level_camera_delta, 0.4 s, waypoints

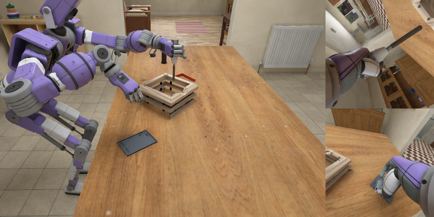R -118 469 766, 11 97 24, 81 5 -58, 4, tips 18 34 106, 18 61 108, 7 44 74, -10 40 66. L 119 330 968, 100 6 7, -6 -4 100, 0, tips 35 -63 103, 20 -37 69, 6 -36 68, -9 -33 63. Base. Camera 638, 0 56 83, 100 -1 0

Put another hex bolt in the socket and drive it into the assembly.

R500540500500500500501t500500500i500500500m500500500r500500500 L460440550499507501500t499497499i502493489m499490490r499490488
